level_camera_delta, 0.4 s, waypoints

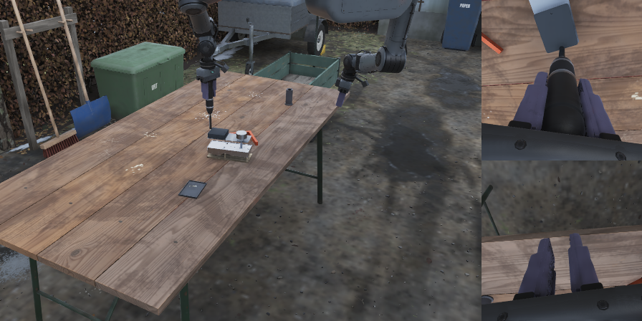R 479 791 2015, -17 98 6, -36 0 -93, 20. L -134 686 1835, 0 100 1, -68 1 -74, 33. Base. Camera 975, 0 48 88, 100 0 0

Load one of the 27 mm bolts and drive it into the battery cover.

R500500500 L500497499500500500467 B500500500
